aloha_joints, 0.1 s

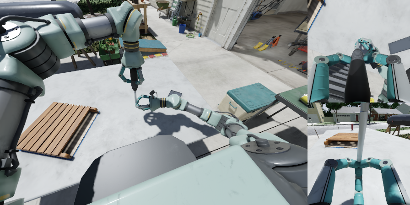R joints 29 40 -47 103 -74 33 -135, 501 -43 866, 34 93 -14, 78 -36 -50, 0, tips 0 -8 133, 7 4 133, -6 4 132. L joints 107 -3 -97 66 -109 117 -9, 508 -63 1030, -7 7 -99, 79 -61 -10, 28, tips 0 20 132, 20 -15 132, -17 -11 132. Torso joints 328. Base. Head -18 50. Camera 100 -27 1357, 60 -20 -77, -31 -95 0
[1.872, -0.046, -1.686, 1.160, -1.898, 2.048, -0.157, 0.19, 0.000, 0.020, 0.132, 0.020, -0.015, 0.132, -0.017, -0.011, 0.132, 0.505, 0.706, -0.829, 1.796, -1.299, 0.569, -2.360, 0.00, 0.000, -0.008, 0.133, 0.007, 0.004, 0.133, -0.006, 0.004, 0.132, 0.328, 0.000, 0.000, 0.000, -0.315, 0.880]

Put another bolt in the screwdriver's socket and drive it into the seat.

[1.876, 0.020, -1.629, 1.412, -1.984, 1.980, 0.179, 0.09, 0.001, 0.007, 0.124, -0.001, -0.001, 0.115, 0.001, -0.003, 0.119, 0.510, 0.704, -0.834, 1.797, -1.304, 0.566, -2.352, 0.00, 0.000, -0.004, 0.130, 0.001, 0.001, 0.128, -0.002, 0.001, 0.129, 0.328, 0.000, 0.000, 0.000, -0.315, 0.880]
